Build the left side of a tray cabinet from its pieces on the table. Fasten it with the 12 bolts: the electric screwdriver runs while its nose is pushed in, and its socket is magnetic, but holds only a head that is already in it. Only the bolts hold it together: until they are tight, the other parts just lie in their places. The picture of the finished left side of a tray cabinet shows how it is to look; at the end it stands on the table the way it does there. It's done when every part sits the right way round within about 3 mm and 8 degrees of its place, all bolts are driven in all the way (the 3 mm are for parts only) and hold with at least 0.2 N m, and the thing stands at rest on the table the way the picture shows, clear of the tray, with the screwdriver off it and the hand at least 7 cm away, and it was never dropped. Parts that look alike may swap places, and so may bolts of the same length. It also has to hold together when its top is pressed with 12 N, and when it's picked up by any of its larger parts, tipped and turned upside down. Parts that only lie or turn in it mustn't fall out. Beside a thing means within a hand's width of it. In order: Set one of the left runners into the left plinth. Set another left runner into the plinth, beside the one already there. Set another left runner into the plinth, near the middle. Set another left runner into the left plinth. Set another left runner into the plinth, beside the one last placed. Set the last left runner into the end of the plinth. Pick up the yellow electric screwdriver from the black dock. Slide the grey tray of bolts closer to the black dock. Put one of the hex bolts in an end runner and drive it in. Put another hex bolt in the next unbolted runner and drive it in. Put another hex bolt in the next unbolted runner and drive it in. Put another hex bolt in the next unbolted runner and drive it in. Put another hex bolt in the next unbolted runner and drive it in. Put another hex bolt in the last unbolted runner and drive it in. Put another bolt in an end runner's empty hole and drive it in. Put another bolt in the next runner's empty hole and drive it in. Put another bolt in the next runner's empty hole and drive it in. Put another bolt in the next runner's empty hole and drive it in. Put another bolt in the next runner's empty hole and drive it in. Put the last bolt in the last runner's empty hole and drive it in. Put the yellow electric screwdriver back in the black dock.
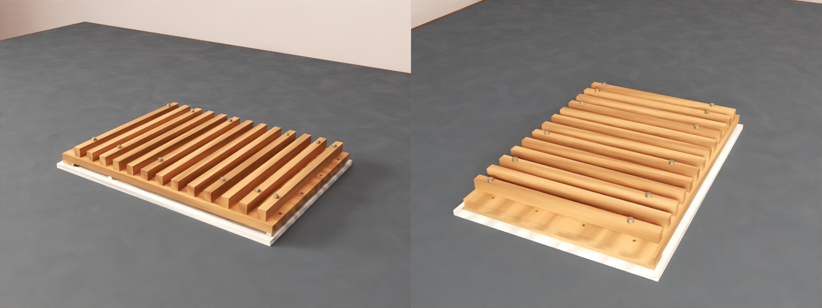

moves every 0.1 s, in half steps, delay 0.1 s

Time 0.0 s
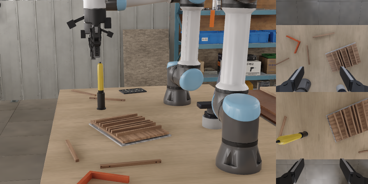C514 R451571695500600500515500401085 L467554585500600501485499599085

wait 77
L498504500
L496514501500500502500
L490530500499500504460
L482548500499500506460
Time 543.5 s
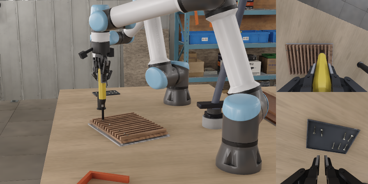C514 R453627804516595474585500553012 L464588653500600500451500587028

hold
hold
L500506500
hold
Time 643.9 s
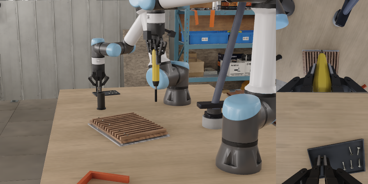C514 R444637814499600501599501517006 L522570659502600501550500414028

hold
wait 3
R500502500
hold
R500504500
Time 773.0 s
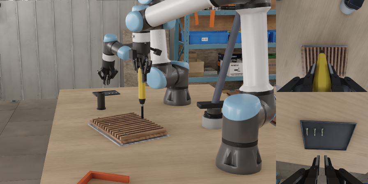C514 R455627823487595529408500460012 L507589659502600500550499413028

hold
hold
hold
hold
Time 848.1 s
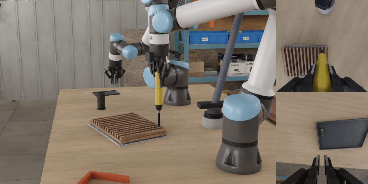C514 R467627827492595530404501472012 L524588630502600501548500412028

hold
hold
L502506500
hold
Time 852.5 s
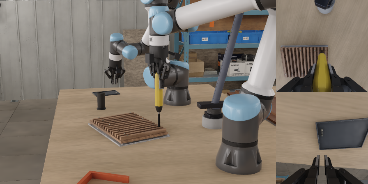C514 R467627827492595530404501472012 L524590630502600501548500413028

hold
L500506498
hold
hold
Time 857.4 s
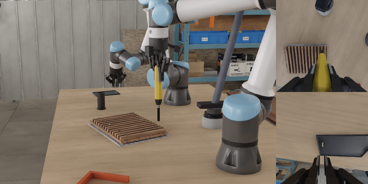C514 R469631817493584554405510472010 L523582628502600501548500412028

R506520480516500499500 L475480444
R502514491 L468476429
R500508498 L464472421
L463470417
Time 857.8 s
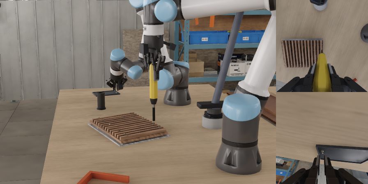C514 R470634813493578562405513473010 L517578615502600502548501412028

L465470417498498500500
L470476428
L476482441
L484488458
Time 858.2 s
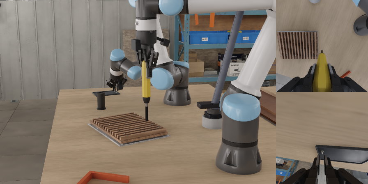C514 R470634813493578562405513473010 L510572598501600502549501413028

L489492476
L494494491
hold
L500498500
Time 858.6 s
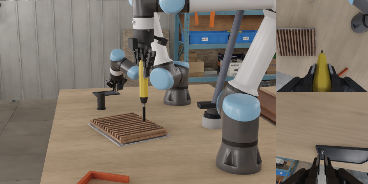C514 R470634813493578562405513473010 L508571594502600502549501413028

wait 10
R502500500
hold
hold
hold
hold
hold
R500500498
hold
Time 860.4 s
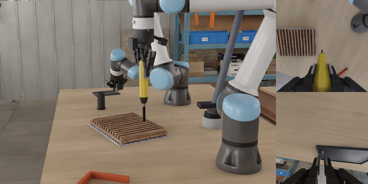C514 R470634813493578562405513473010 L508571594501600502549501413028

hold
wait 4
R500502500
hold
R500506500
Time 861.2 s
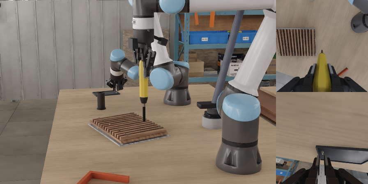C514 R470635813493578562405513473010 L508571594501600502549501413028

R500508500
R500510500
R498506500500502500500
R496504501500508500500
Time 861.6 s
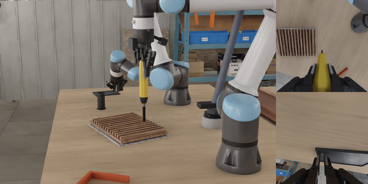C514 R470636813493578562405513473010 L508571594501600502549501413028

R496502499500514500500
R496502499500516498500
R494500499500516498500
R494500499500516500500
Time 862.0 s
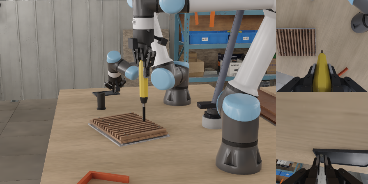C514 R469637813500578562402514483010 L508571594501600502549501413028

R494500499500516502500
R496500499499514506500
R498500500499510515500
R502500500500504518500
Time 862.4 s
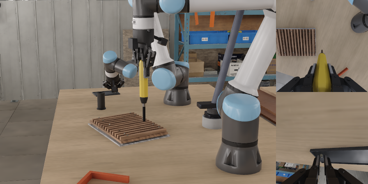C514 R468637813504578562401510494010 L508571594501600502549501413028

R504500499499500516500
R502500500500500510500
R500500500
hold
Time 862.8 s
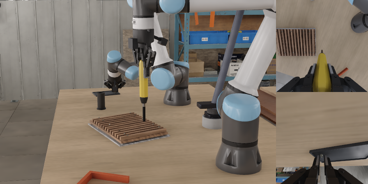C514 R468637813497579562400500495010 L508571594501600502549501413028

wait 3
R500502500
R500506500
R500506500
R500506500
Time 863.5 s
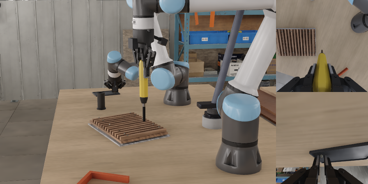C514 R468637812497579562400500495010 L508571594501600502549501413028

hold
hold
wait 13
R500508500498500500495
hold
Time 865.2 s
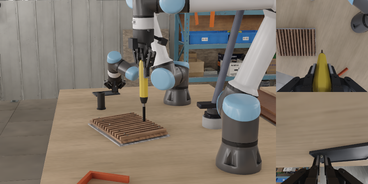C514 R468637812497578562400500495010 L508571594501600502549501413028

hold
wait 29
R500506500
R500502500 L498498492500496500500
R500496500 L495498483500492500500
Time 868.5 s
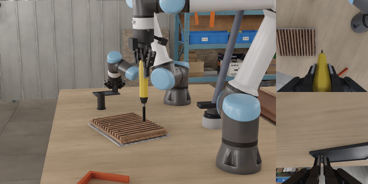C514 R469637812497578562400500495006 L508571594501600502549501413028

R503484495500498498500 L491496465500484500500
R506472487499496496500 L488496447498476500500
R510468467498492490500 L482496428498468500500
R516470446499490484500 L476496411498462500500
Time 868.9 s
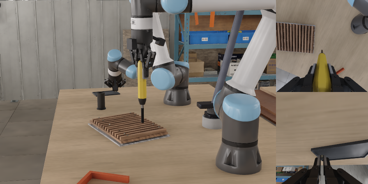C514 R469634811497579561400501494006 L506571587501600502559501419028

R522480424498486478500 L473494403498458500500
R527488409495482473500 L472494399498456500500
R527494401494480471500 L473496401498456500500
R529494397492478469500 L473498403498456500500
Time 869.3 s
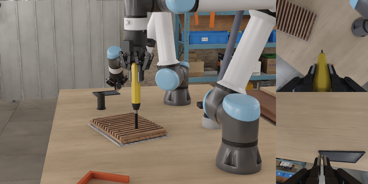C514 R474630796502580560403516483006 L501570566501600502581500441028

R531494398492478469500 L478498419498462500500
R531492398490478469500 L481500434498468500500
R531494396490478469500 L487500454498478500500
R529494399490480469500 L490498471498486500500
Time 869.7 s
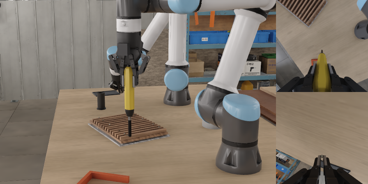C514 R480628773510581558413535466006 L496570548500600502594500467028

R531496398488480470500 L495496487
R532496394486478470500
R531494396486480470500
R529494399488480470500
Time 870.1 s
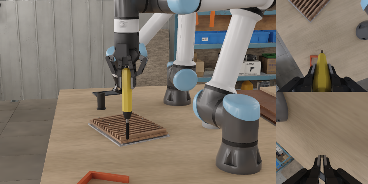C514 R487627751518582555430550449006 L495570544500600501596500473028

R528492395486478470500
R528494395486480470500
R528494393484480471500
R527496399484480472500
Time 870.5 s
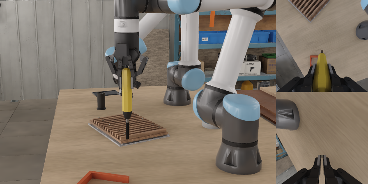C514 R494625728527581552451558435006 L495570544500600501596500473028

R529494397484480472500
R529496397484480471500
R529496399482480471500
R531496398482480471500
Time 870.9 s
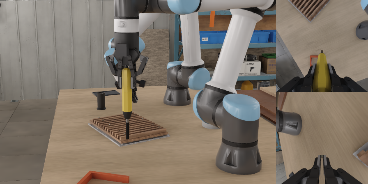C514 R500624706534580549475558423006 L495570544500600501596500473028

R531496398482480473500
R529498397481480473500
R531498396481480473500
R531498398481480473500
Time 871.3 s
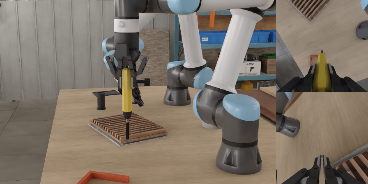C514 R507623683542578545499550414006 L495570544500600501596500473028

R533498396479480474500
R531498400479482474500
R531496398479482474500
R531496396479482474500
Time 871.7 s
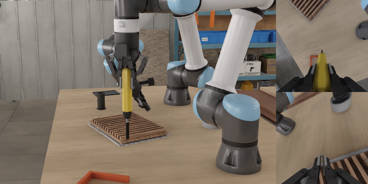C514 R514622662550576542522536409006 L495570544500600501596500473028

R530494392479480474500
R530494392477482474500
R527500401479484478500
R522508416482486481500
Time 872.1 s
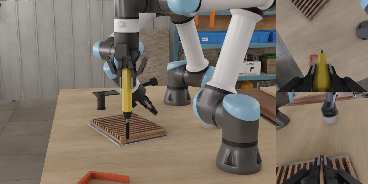C514 R521620639557572538541516410006 L495570544500600501596500473028

R518516433484490483500
R513520453488494488500
R507522474493496493500
R502518489
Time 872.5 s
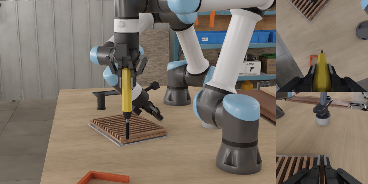C514 R525623625562570536549501413006 L495570544500600501596500473028

hold
R498504500
hold
hold
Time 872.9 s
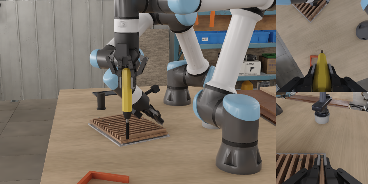C514 R525625624563569536550499413006 L495570544500600501596500473028

hold
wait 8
R500502498
R500506498
R498508498
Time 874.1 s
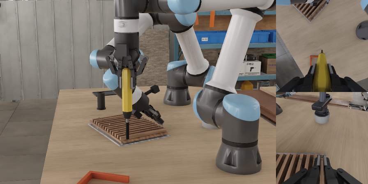C514 R525625623563569536550499413006 L495570544500600501596500473028

R498508498
R498508498
hold
hold
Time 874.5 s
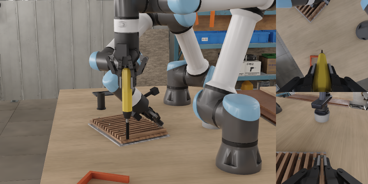C514 R524627623563569536550499413006 L495570544500600501596500473028

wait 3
R500500500500500502500
R500500500503500504500
hold
hold
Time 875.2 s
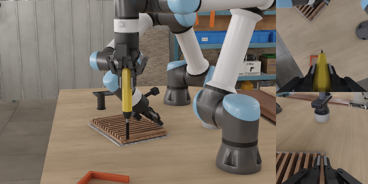C514 R524627623562570536550501413006 L495570544500600501596500473028

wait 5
R500502500
R500504500
hold
R500502500
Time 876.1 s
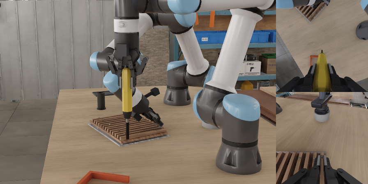C514 R524628623562570536550501413006 L495570544500600501596500473028

R500502500
R500504500
hold
R500502500
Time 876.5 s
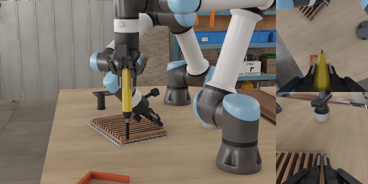C514 R524628623562570536550501413006 L495570544500600501596500473028

R500502500
R500504500
hold
hold
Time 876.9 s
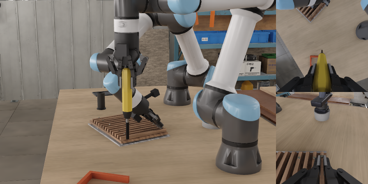C514 R524629623562570536550501413006 L495570544500600501596500473028

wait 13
R500500500500500500506
L500496502
L502490508
L508486521500506500500
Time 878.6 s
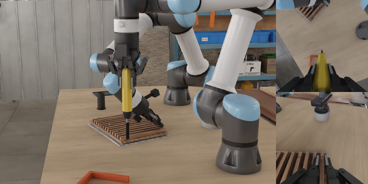C514 R524629623562570536550501413012 L495570544500600501596500473028

L515486536500510500500
L521488555500516500500
L527490576500520500500
R500498500 L531494586502522500500
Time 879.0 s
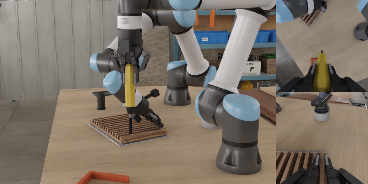C514 R524629623562570536550501413012 L498568552500600500594500466028

R500492500 L536496593502524500500
R498484502 L536498589502524500500
R497476505500502502518 L536498591502526500500
R491470518501504504500 L536498589502524500500
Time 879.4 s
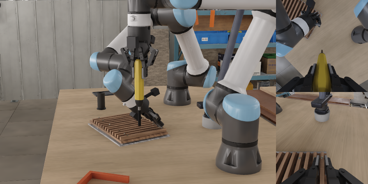C514 R524627623562570536550501413012 L505567572500600500586500450028

R485468536500504508500 L538496588502524500500
R474472556500506512500 L538500588502524500500
R464480574501510516500 L536504589502524500500
R456486588502512520500 L535514587502524500500
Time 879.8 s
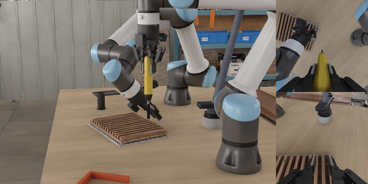C514 R521621631559573534547504412030 L513567591501600500576500435028

R455488592500514522500 L537524586504524499500
R453490595500514522500 L537532586504522499500
R454490597500514522500 L537536584502522500500
R455490594500514522500 L531536575502520500500
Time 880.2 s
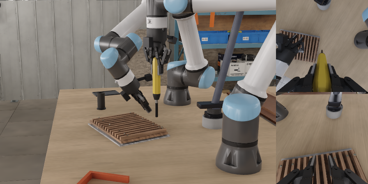C514 R511618651550581529536511407030 L522573610501600501563500422028

R455490592500514522500 L524534562502518500500
R453488591500514520500 L517528548502512500500
R451488591498514521500 L510518533502508500500
R451488591498516523500 L505508517
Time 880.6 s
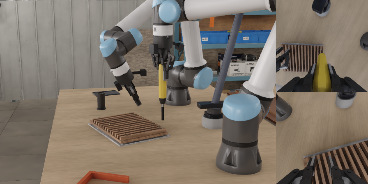C514 R501616671540589523522514404030 L528580624502600501552500415028

R451488591498516521500 L501502506500502500500
R449488594498516521500
R445488596498516521500
R447488594498516519500
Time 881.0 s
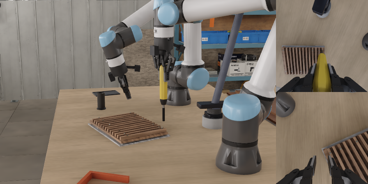C514 R490614692529594516508514401030 L529582626502600501550500413028

R449488595496516519500
R453488595496516519500
R452488597496518519500
R453490595496518519500
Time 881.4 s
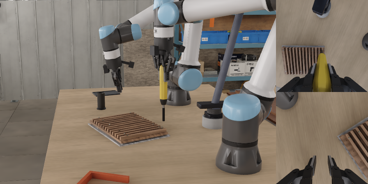C514 R479611713518598509493510401030 L529582626502600501550500413028

R453490595496516519500
R458490586495516517500
R462490577494514513500
R472492556498510511500
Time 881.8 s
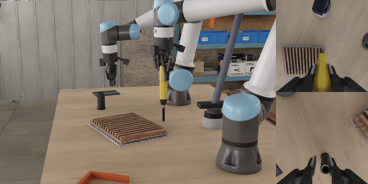C514 R470609733506600502479503402030 L529582626502600501550500413028

R481496536500506508500
R488498521499504504500
hold
hold
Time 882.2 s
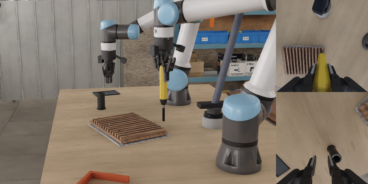C514 R465608742500600499474499404030 L528582626502600501550500413028

R500500500
hold
hold
hold
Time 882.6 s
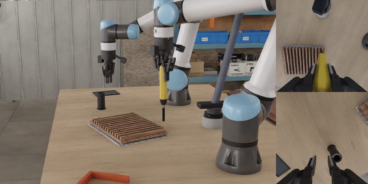C514 R465608742500600500473500404030 L528582626502600501550500413028

hold
hold
hold
hold
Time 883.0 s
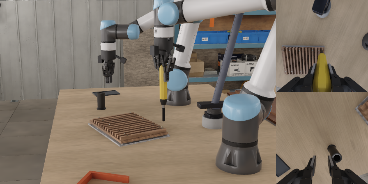C514 R465608742500600500474500404030 L528582626502600501550500413028

hold
hold
hold
hold
